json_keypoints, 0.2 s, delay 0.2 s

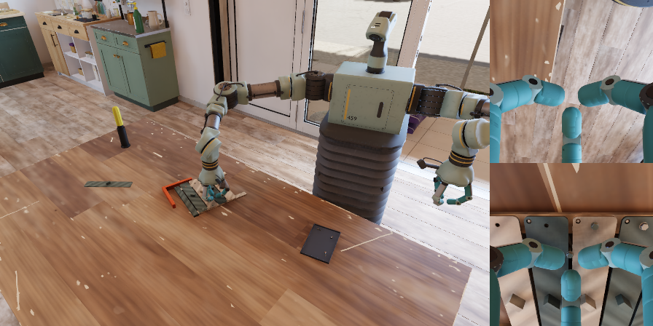R 490 -465 22, 1 0 -100, 47 -88 0, 14, tips 0 -15 132, 13 8 133, -13 7 132. L 369 295 173, 0 0 -100, -88 -47 0, 15, tips 0 15 132, 13 -8 133, -14 -8 133. Base. Camera 1307 92 844, -74 -38 -56, -44 90 -3
{"right": {"points": [489.7, -465.8, 141.6, 482.3, -450.1, 21.6, 498.3, -480.5, 21.6], "thumb": [0.0, -15.2, 132.5], "index": [13.5, 7.5, 132.6], "middle": [-13.0, 7.2, 132.3]}, "left": {"points": [368.3, 295.0, 293.3, 353.3, 286.3, 173.3, 384.2, 302.7, 173.4], "thumb": [0.0, 15.3, 132.3], "index": [13.4, -7.6, 132.6], "middle": [-13.7, -7.6, 132.9]}, "base": [0.0, 0.0, 0.000]}

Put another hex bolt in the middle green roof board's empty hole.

{"right": {"points": [489.2, -465.5, 151.7, 481.6, -449.7, 31.8, 497.8, -480.4, 31.7], "thumb": [0.0, -15.3, 132.5], "index": [13.7, 7.8, 132.6], "middle": [-12.5, 6.9, 132.3]}, "left": {"points": [368.3, 295.0, 293.4, 353.3, 286.2, 173.4, 384.1, 302.6, 173.4]}, "base": [-0.1, -0.1, 0.000]}
